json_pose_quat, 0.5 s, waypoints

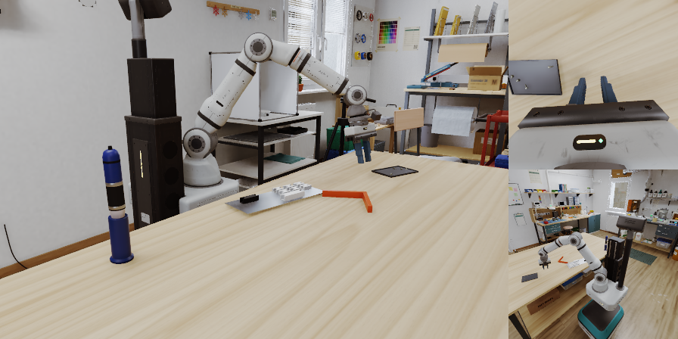R 347 -528 831, -2 -24 -97, -95 30 -5, 27. Base. Camera -945 -1079 1147, 75 61 -25, 63 -78 0
{"arm": {"position": [0.347, -0.528, 0.831], "rotation": [0.079, 0.586, -0.801, 0.091], "gripper": 0.027}, "base": [0.000, 0.000, 0.000]}

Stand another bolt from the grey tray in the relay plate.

{"arm": {"position": [0.456, -0.551, 0.820], "rotation": [0.138, 0.633, -0.748, 0.147], "gripper": 0.014}}
